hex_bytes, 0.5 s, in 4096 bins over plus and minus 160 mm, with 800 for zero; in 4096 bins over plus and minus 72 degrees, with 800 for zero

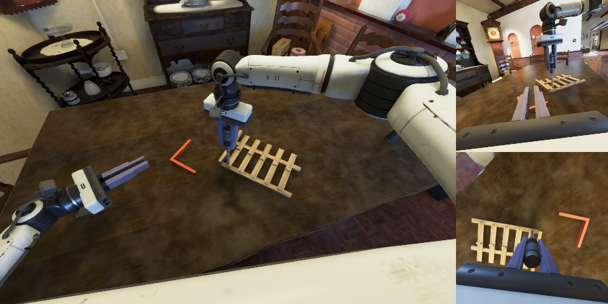R 0 453 384, 1 100 0, -89 1 46, 29. L -267 450 299, 73 12 67, 67 0 -74, 12. Base. Head -7 53. Camera 610, 0 80 61, 100 0 0

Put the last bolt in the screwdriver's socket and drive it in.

8057F5884800800800FFF800800800800800800E89800800800800800
